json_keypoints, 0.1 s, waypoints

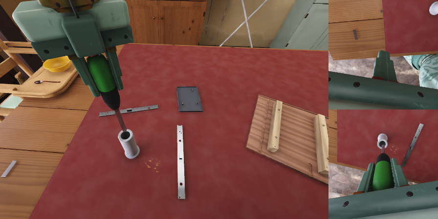R 424 65 1040, -1 0 -100, 30 -95 0, 30. L 400 301 1014, 0 0 -100, -50 -87 0, 0. Base. Head -8 50. Camera 219 -10 1204, 64 -9 -77, -13 -99 0
{"right": {"points": [424.8, 65.0, 1159.5, 416.3, 88.8, 1039.5, 431.3, 40.9, 1039.5]}, "left": {"points": [400.1, 300.5, 1133.8, 394.9, 291.9, 1013.8, 404.8, 309.3, 1013.8]}, "base": [0.0, 0.0, 0.000], "head": [-0.133, 0.874]}

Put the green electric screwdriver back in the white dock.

{"right": {"points": [424.7, 67.0, 1131.8, 417.5, 85.9, 1011.8, 429.8, 47.5, 1011.8]}, "left": {"points": [400.9, 300.0, 1133.2, 395.7, 291.5, 1013.2, 405.6, 308.9, 1013.2]}, "base": [0.1, -0.3, 0.001], "head": [-0.131, 0.874]}
